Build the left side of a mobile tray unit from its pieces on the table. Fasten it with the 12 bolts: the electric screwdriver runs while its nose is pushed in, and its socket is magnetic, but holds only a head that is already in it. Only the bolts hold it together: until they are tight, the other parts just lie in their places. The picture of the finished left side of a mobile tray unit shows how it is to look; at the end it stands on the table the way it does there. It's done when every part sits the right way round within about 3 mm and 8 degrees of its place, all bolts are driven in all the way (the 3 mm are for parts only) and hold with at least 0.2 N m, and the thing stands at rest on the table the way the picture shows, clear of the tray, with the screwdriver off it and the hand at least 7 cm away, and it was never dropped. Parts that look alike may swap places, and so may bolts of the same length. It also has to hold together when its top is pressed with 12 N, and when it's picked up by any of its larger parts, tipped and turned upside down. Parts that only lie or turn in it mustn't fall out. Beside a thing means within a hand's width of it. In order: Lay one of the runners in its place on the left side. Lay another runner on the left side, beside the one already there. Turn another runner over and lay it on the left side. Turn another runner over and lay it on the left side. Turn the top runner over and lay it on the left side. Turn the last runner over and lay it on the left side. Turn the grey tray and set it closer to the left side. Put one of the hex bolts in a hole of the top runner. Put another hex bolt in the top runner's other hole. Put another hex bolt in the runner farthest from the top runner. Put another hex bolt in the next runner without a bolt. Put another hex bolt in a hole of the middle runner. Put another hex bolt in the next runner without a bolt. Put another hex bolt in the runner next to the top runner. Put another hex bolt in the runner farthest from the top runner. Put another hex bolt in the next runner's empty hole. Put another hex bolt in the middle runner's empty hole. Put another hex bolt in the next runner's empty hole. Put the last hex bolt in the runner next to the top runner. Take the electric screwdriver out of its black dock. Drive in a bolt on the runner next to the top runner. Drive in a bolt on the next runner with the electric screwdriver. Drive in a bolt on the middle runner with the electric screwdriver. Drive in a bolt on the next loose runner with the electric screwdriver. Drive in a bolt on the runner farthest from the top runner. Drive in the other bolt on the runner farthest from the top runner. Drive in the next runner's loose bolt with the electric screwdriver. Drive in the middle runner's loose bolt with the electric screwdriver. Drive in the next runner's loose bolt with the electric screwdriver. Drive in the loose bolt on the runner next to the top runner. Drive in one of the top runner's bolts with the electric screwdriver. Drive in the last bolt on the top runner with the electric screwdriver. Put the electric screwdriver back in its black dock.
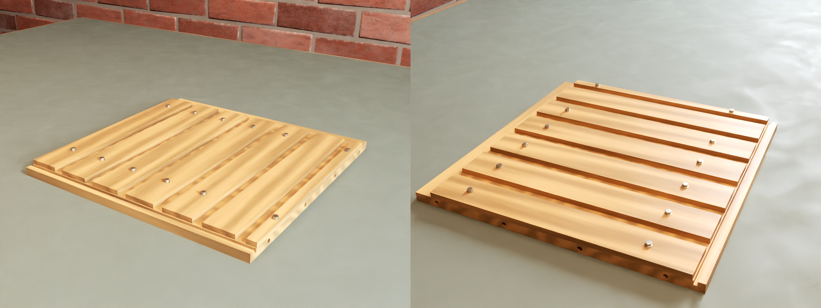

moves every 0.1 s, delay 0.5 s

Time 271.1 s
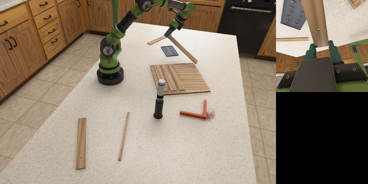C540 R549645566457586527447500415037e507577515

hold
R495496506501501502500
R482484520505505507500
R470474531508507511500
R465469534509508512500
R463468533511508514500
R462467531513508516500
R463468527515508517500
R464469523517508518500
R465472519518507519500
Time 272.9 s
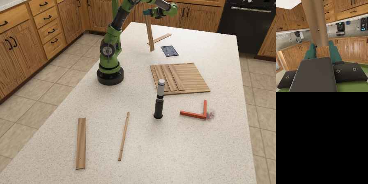C540 R511615594435519574425500434037e494568510

R502514495506500505500
R505512491
R508511488
R511510486499500499500
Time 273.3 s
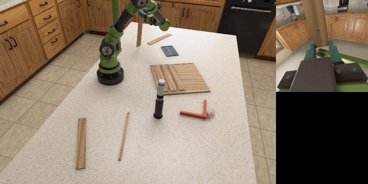C540 R505617595438483577422500437037e504575509

R514511483497500498500
R515514479496500497500
R517516477495500496500
R518519476493500494500
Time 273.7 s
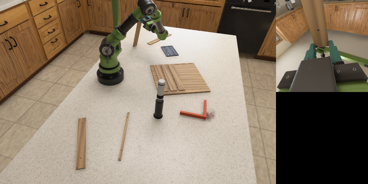C540 R506623593440473575422500437037e511580507

R519522476489500491500
R518525477485500488500
R517528478482500485500
R515530479479499483500
